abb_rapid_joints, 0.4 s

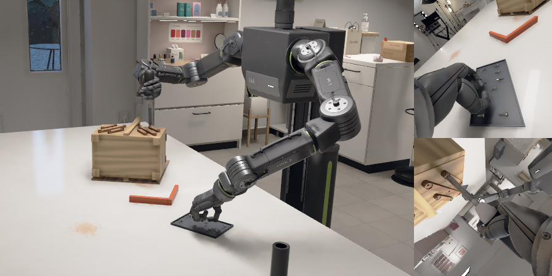R joints 14 61 -16 113 -52 52 22, 482 -185 285, 79 60 -15, -62 77 -17, 0, tips 14 40 101, 19 45 104, 4 29 98, -11 39 103, -23 39 90. L joints 44 62 -73 82 108 -35 -38, 489 297 20, -14 -18 -98, -78 62 0, 3, tips 15 -28 90, 15 -51 92, 6 -37 63, -8 -34 55, -18 -33 50. Torso joints 747. Base. Camera 1152 1484 622, -47 -84 -26, -88 48 4
T_ROB_R: MoveAbsJ [13.9,61.3,-16.1,113.1,-51.9,51.6,21.8], vmax, fine, tool0;
T_ROB_R: g_MoveTo 0.0;
T_ROB_R: Set_thumb [13.7,40.5,101.5];
T_ROB_R: Set_index [18.7,45.3,103.7];
T_ROB_R: Set_middle [4.3,29.1,98.4];
T_ROB_R: Set_ring [-10.5,39.1,102.6];
T_ROB_R: Set_little [-22.7,38.6,90.1];
T_ROB_L: MoveAbsJ [43.9,61.6,-73.3,82.1,108.5,-34.6,-38.0], vmax, fine, tool0;
T_ROB_L: g_MoveTo 3.2;
T_ROB_L: Set_thumb [14.7,-27.8,90.4];
T_ROB_L: Set_index [15.1,-50.6,92.2];
T_ROB_L: Set_middle [5.6,-36.5,62.5];
T_ROB_L: Set_ring [-8.4,-34.2,55.0];
T_ROB_L: Set_little [-17.6,-33.1,49.6];
Set_torso [746.9];
Set_base [0.0,0.0,0.0];

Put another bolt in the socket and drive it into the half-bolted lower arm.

T_ROB_R: MoveAbsJ [14.0,61.5,-16.2,113.2,-52.0,51.5,22.2], vmax, fine, tool0;
T_ROB_R: Set_thumb [17.4,56.0,93.7];
T_ROB_R: Set_index [16.2,29.2,95.7];
T_ROB_R: Set_middle [4.3,27.8,97.6];
T_ROB_R: Set_little [-21.6,37.1,90.1];
T_ROB_L: MoveAbsJ [43.4,61.9,-74.6,84.1,106.0,-31.8,-33.9], vmax, fine, tool0;
T_ROB_L: g_MoveTo 2.9;
T_ROB_L: Set_thumb [14.9,-28.2,90.5];
T_ROB_L: Set_index [15.1,-50.6,92.1];
T_ROB_L: Set_middle [5.6,-36.6,62.7];
T_ROB_L: Set_little [-17.4,-33.1,49.7];
Set_base [0.0,-0.2,0.0];
